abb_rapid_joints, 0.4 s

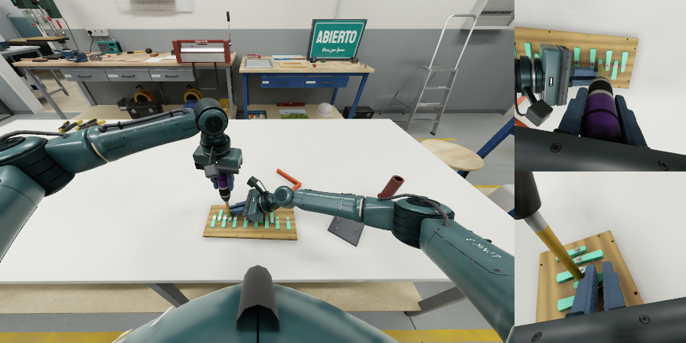R joints 60 21 -94 76 120 -21 117, 491 90 33, 14 85 -51, 99 -17 0, 8. L joints 84 30 -83 98 85 -94 57, 466 97 188, 2 0 -100, 18 98 0, 32. Torso joints 383. Base. Head 0 42. Camera 113 0 558, 74 0 -67, 0 -100 0
T_ROB_R: MoveAbsJ [60.1,20.6,-93.6,75.5,120.0,-20.9,116.7], vmax, fine, tool0;
T_ROB_R: g_MoveTo 8.3;
T_ROB_L: MoveAbsJ [84.1,30.0,-82.8,97.7,84.8,-94.5,57.1], vmax, fine, tool0;
T_ROB_L: g_MoveTo 32.4;
Set_torso [383.1];
Set_base [0.0,0.0,0.0];
Set_head [0.1,42.0];

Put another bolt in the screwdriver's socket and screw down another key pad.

T_ROB_R: MoveAbsJ [60.1,20.6,-93.8,75.5,119.9,-20.9,116.8], vmax, fine, tool0;
T_ROB_R: g_MoveTo 9.1;
T_ROB_L: MoveAbsJ [84.0,29.8,-82.8,97.7,84.8,-94.5,57.3], vmax, fine, tool0;
T_ROB_L: g_MoveTo 0.0;
Set_base [0.0,-0.1,0.0];
